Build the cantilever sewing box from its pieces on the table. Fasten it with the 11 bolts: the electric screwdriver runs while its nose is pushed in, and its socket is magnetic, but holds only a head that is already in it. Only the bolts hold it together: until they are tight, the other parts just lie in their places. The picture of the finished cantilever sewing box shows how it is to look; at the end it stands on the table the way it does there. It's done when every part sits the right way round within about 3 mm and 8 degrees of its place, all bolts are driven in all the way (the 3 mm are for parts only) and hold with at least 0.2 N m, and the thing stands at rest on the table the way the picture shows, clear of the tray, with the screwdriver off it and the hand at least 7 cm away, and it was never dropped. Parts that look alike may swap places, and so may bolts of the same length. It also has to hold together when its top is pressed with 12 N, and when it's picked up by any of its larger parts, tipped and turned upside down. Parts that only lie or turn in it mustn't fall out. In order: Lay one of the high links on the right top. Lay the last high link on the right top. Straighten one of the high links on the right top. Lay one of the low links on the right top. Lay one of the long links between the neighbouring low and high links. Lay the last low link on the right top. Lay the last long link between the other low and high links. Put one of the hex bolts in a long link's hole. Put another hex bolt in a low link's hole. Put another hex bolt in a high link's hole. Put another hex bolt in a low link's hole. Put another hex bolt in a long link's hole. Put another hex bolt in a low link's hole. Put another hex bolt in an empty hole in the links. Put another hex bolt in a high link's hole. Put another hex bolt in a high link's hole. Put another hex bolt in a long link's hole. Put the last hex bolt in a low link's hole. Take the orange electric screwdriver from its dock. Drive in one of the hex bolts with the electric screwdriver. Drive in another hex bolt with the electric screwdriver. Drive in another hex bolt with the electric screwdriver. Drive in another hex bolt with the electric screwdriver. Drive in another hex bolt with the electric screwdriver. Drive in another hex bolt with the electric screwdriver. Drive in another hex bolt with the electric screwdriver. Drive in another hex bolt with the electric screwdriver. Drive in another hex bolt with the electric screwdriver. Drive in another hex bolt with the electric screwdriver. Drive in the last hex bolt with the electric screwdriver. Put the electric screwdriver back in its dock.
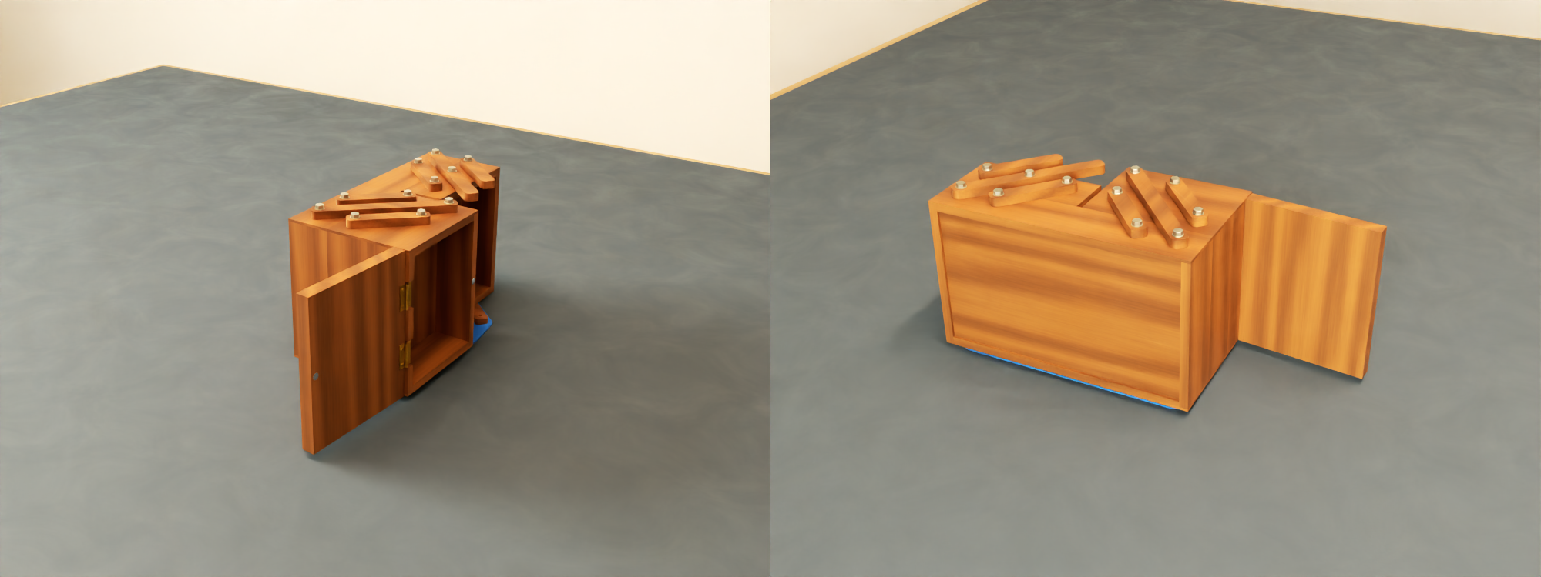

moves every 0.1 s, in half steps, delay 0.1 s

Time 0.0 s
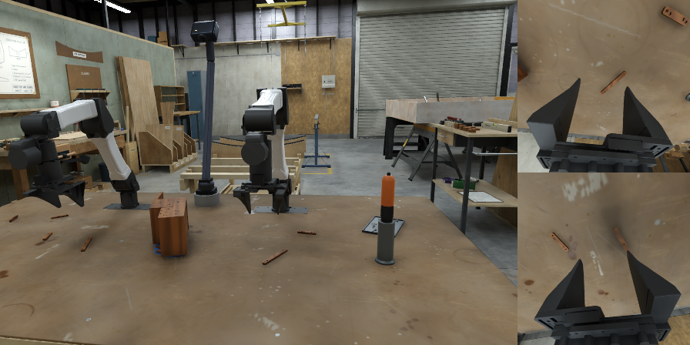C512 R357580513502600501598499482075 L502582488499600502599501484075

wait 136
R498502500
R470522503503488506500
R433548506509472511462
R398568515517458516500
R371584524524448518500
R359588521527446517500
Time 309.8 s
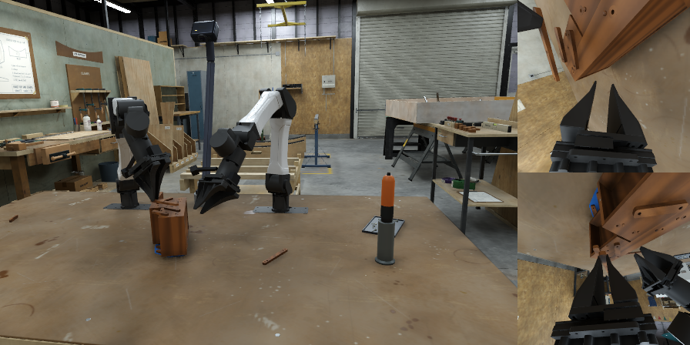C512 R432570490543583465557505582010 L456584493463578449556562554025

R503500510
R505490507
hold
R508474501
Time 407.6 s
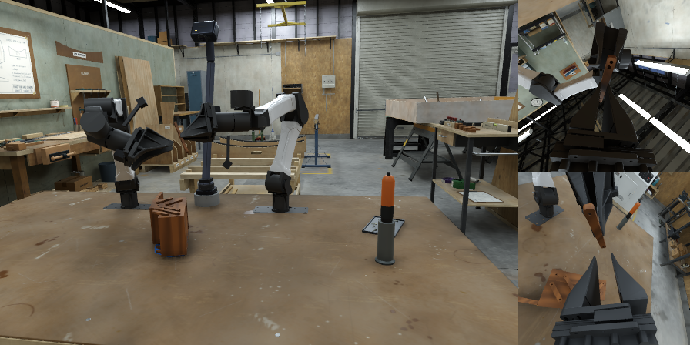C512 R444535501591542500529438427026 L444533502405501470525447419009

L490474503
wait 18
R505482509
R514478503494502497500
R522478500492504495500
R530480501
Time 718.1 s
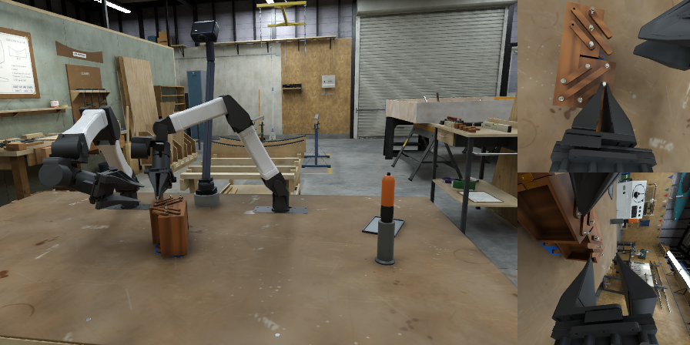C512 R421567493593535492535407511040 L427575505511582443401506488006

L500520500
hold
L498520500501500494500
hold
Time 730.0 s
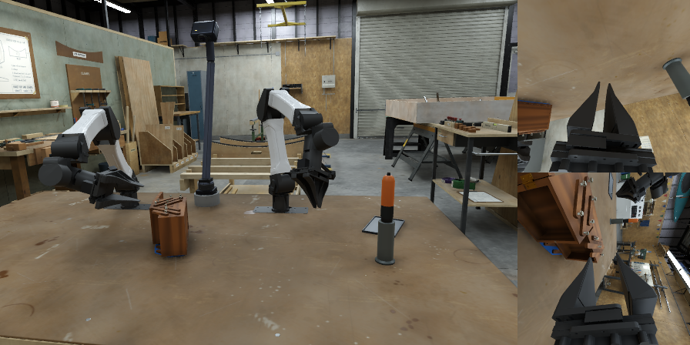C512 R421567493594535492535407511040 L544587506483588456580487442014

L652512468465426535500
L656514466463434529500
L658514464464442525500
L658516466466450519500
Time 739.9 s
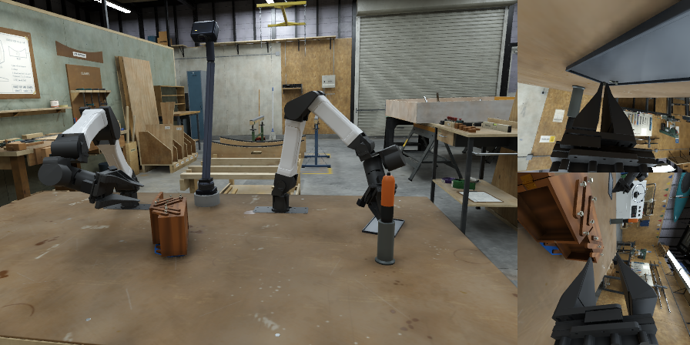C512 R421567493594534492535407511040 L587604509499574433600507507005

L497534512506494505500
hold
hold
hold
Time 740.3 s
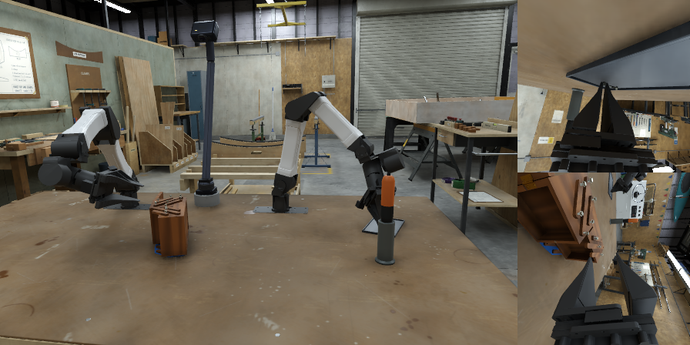C512 R421567493594534492535407511040 L587606509500574433600507507005

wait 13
L495522512
L497510508502498502500
L502494500500500498514
L504488498498500496508
hold
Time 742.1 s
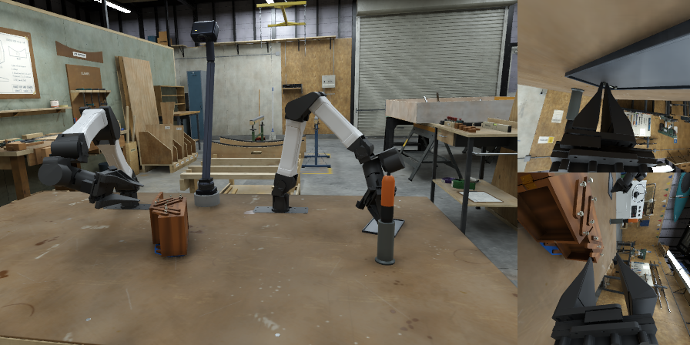C512 R421567493594534492535407511040 L588606508500574433600506507013

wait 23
L504488498
L506482499497500494500
L508474497
L510470497495500491500
L506468497495502491500
L496474498496510496500
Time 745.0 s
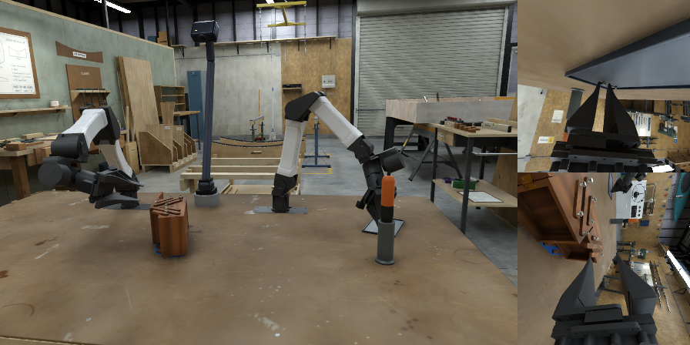C512 R420566493594534492535407511040 L588605508501574433600505507013

L484484501498522500503
L477486506500532504500
L481484506500540504500
L494482503498540502500
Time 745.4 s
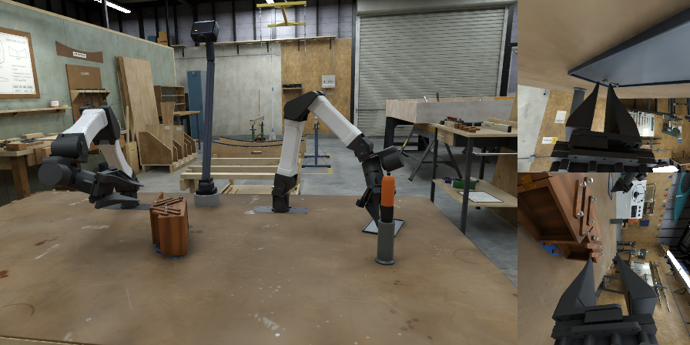C512 R420566493594534492535407511040 L586603509497574433600505501016

L502488500496538502500
L508498499496532500500
L510502497496526500500
L513504493494518497500
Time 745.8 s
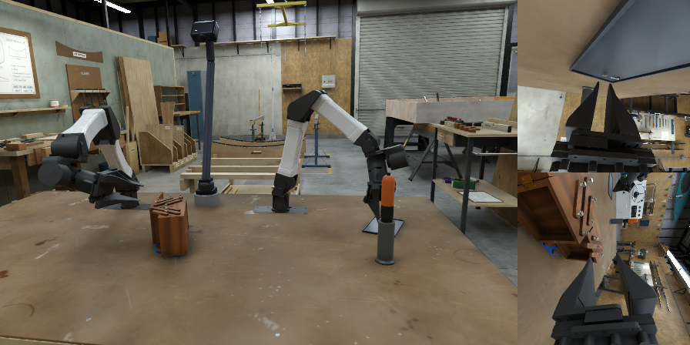C512 R420566493594534492535407511040 L588601509488573433599503485016

L511508493
L500514498496508502500
L492520501497506506500
L490520503
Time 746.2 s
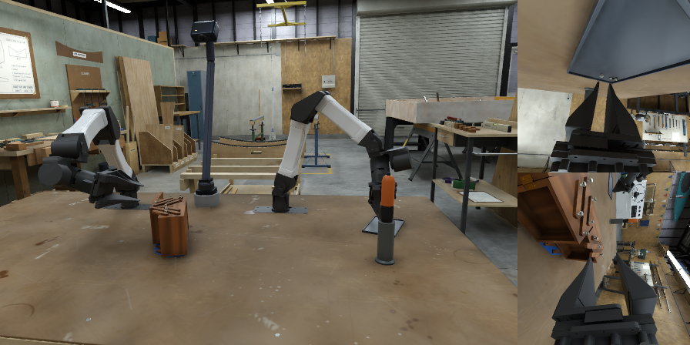C512 R420566493594534492535407511040 L589602508486573433598502481016

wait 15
L492514501499500506500
L490510499499496510500
L488508495499494514500
L489506493499492514500
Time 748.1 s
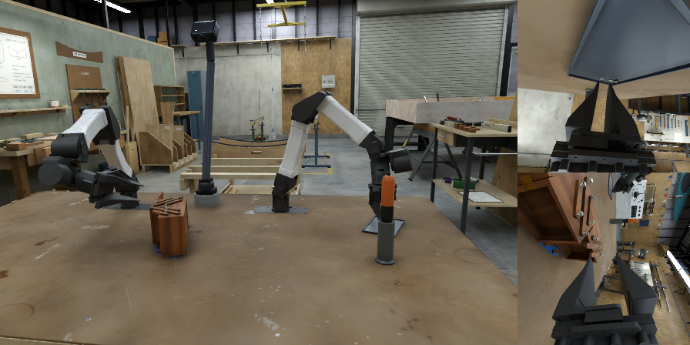C512 R420566493594534492535407511040 L588603508485573433598503481016

hold
L490508495
L492510495499496510500
L492514497499498510500
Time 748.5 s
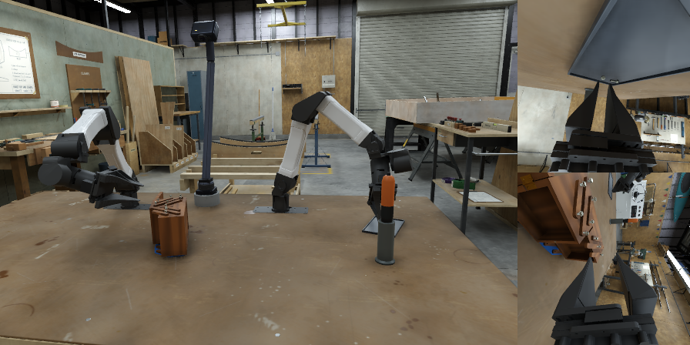C512 R420566493594534492535407511040 L588603508484573433598505483016

L492518497499498510500
L492522499501500510500
L494522501501500508500
L496520502501500506500
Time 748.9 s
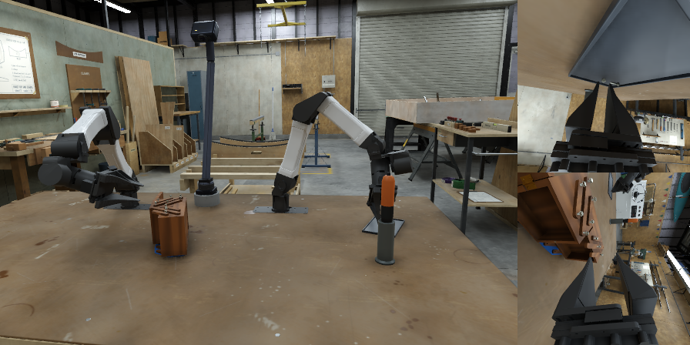C512 R420566493594534492535407511040 L587605508483573434598508483016

L496518502
L496516500502500504500
L496516500501500506500
hold
hold
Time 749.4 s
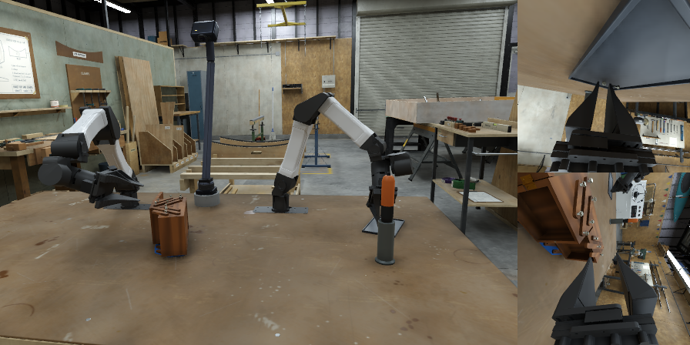C512 R420566493594534492535407511040 L587605508483573434598508483016

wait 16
L498514500502500504500
L500506500500500502500
L502500498500500500484
L502498498
hold
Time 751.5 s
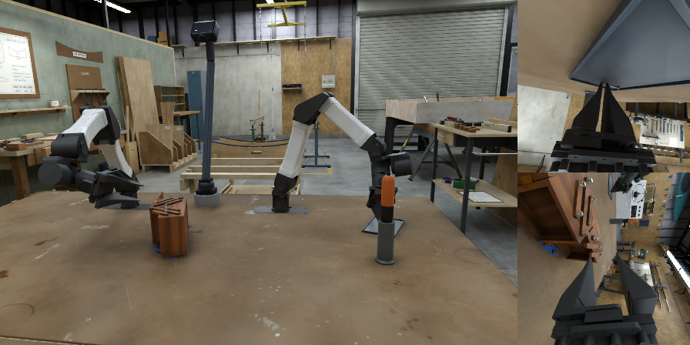C512 R420566493594534492535407511040 L587605508483573434598508483005

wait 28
R502484498496502500500 L502496498
R519502448490516519500 L504486496498500496500
R536506397479532536500 L508476497497500494500
R555464361458544542500 L509470495495500491500
R574414348440550537500 L507464495
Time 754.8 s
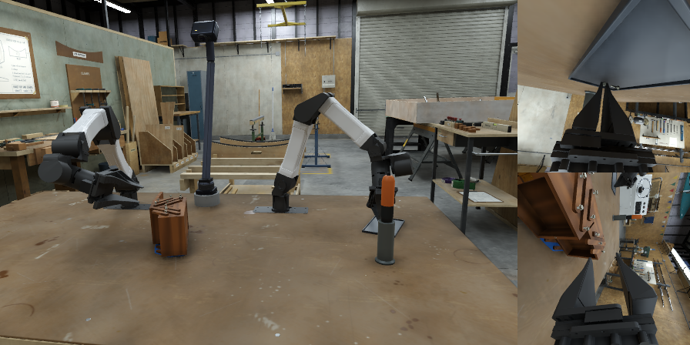C512 R424565485588544482547413515040 L587605508483573434598508483005

R578404371443544525500 L495454493498496500500
R569426402457538514500 L479446492501492510500
R549472426477530508500 L456438494508484521500
R532508441489522505500 L434432494513476529500
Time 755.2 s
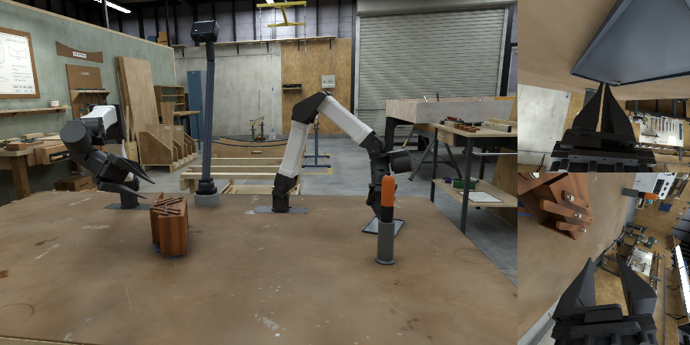C512 R435558474581546463556420523040 L585601508482573434598511486005

R518518454496514504500 L402430493518472540500
R511520463 L376432494526468547500
L356438493531464555500
R506520480502506502500 L340448491536460562500
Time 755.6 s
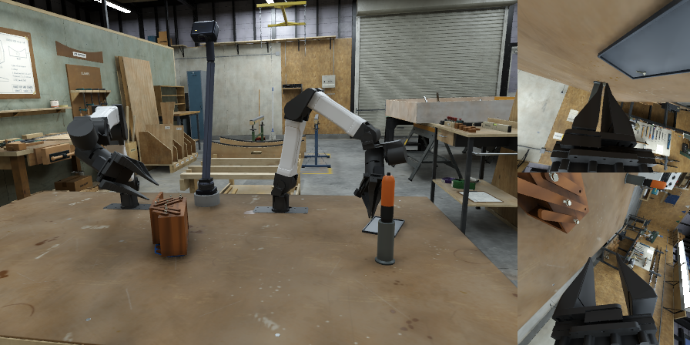C512 R436559470579546460558421522040 L571591504476574437596528496005

L326458490542456566500
L322460489548454569500
L331452480552450565500
L344446473554448563500
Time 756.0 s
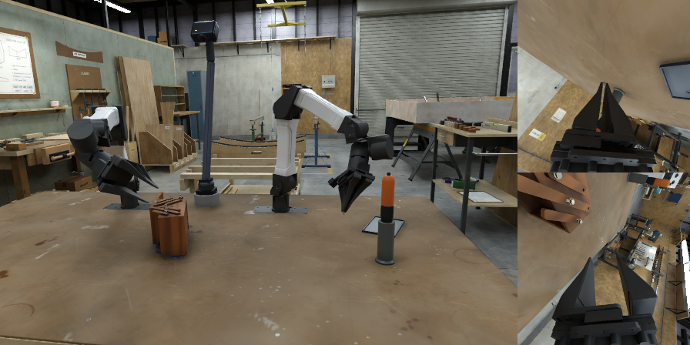C512 R436560470578547459558421521040 L551587501465575445586549512005

L350454472563444562500
L354462472571442561500
L356462471575442555500
L356460467580442550500
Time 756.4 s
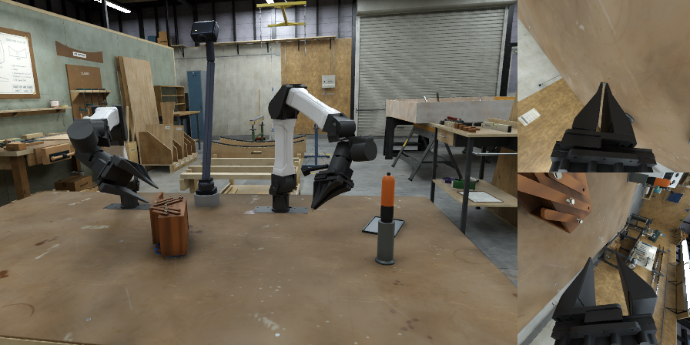C512 R436560470578547459558421521040 L527581497451577460564563544005

L354460466582442544500
L354464466585442538500
L352468468590444530500
L352470470590446524500
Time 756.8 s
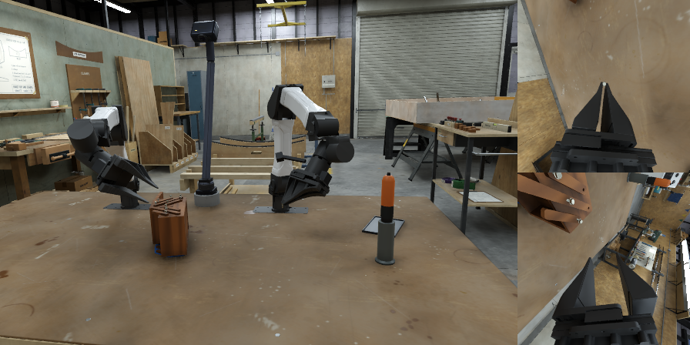C512 R436560470578547459558421521040 L508577493444579474546555570005

L354472468589448516500
L356474469588448508500
L358474469586450500500
L358474469583454494500
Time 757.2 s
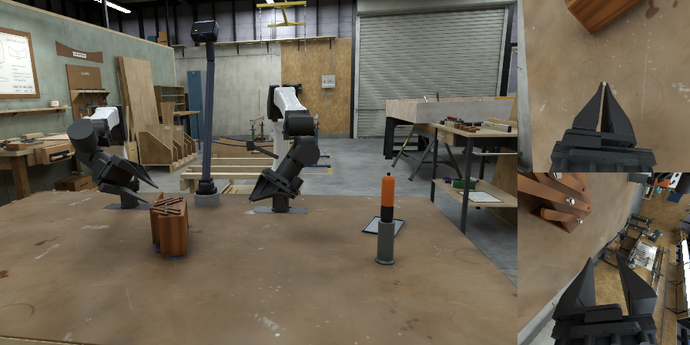C512 R436560470578547459558421521040 L484571488441581495529526592005

L360476471577458489500
L362482473572462485500
L364492473564470484500
L370500472554476483500
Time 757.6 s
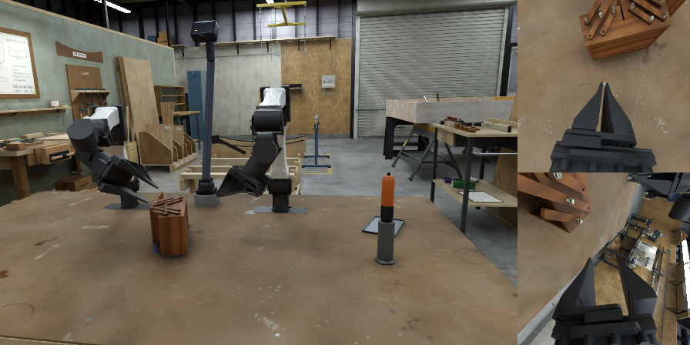C512 R436560470578547459558421521040 L463567484443582511519500598005

L381514465538482485500
L397528464523488488500
L424544475517490490500
L451550487513492489500
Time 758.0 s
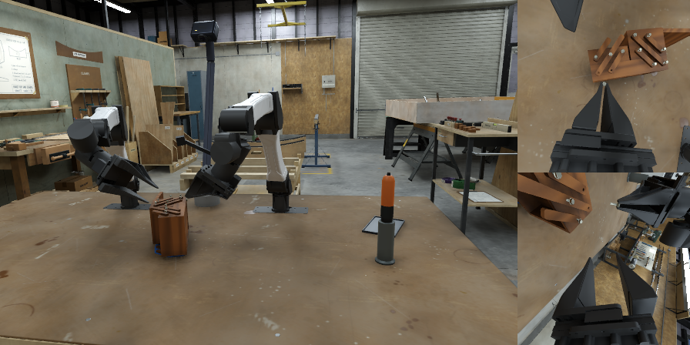C512 R436560470578547459558421521040 L449568480445582517517490598005

L476534494507494493500
L491510493498494496500
L499502494
L500502496
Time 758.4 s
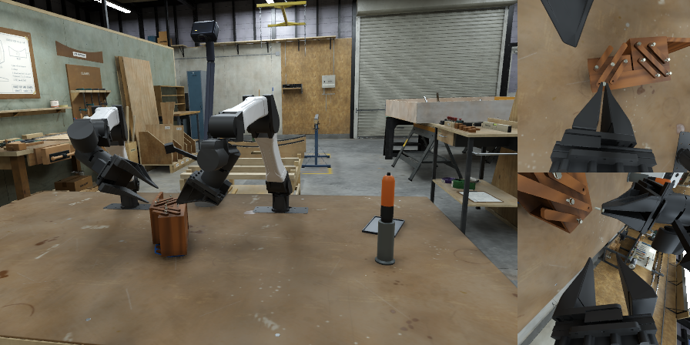C512 R436560470578547459558421521040 L446571480446582519515487598005

hold
hold
hold
hold
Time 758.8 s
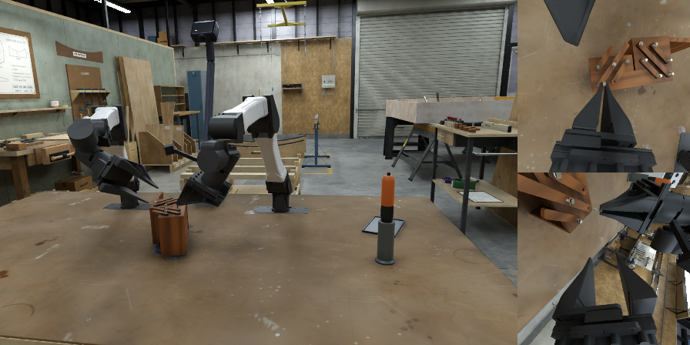C512 R436560470578547459558421521040 L446571480446582519514487598005

L502496498498498498500
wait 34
L504502496500494496500
L507504493503492494500
L507506493
L507506495503492494500
hold
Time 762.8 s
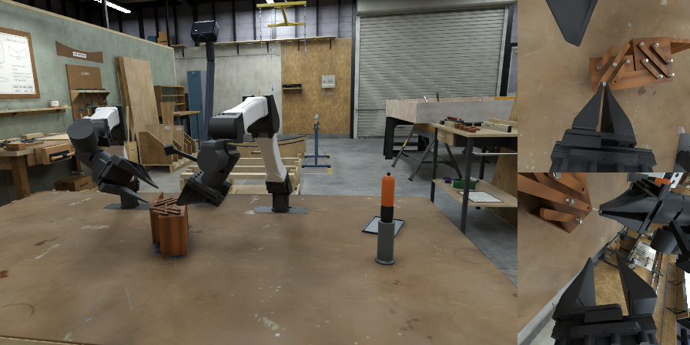C512 R436560470578547459558421522040 L446572479446582518513486598005

L504508496
L502520496505496494500
L500534496507496493500
L500538496509498495500
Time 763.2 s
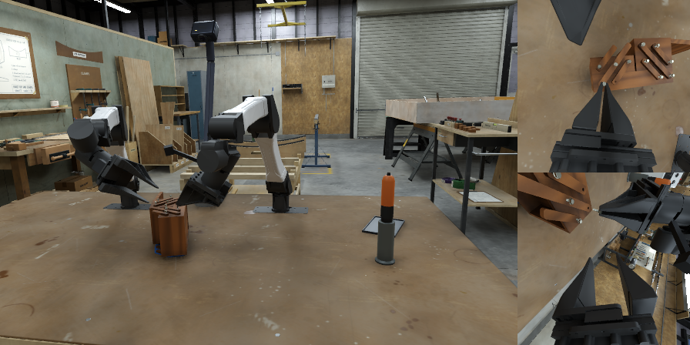C512 R436560470578547459558421522040 L446572479447583518512486598005

L498538498
L500536504512500497500
L497530508512500497500
L496524500508500501500
